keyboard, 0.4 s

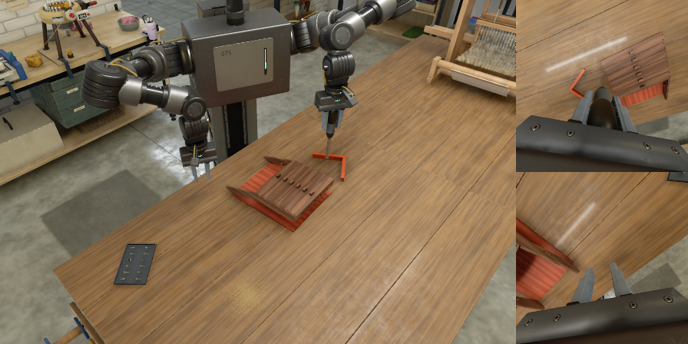R -211 874 972, 0 100 0, -96 0 -28, 30. L 217 730 1046, -1 100 1, -98 0 -21, 35. Base. Camera 1008, -2 66 75, 100 3 0

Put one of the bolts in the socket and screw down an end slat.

R> d19 r1 s5 q3 L> d15 w14 q3 x10 B 24 -2 -7.8
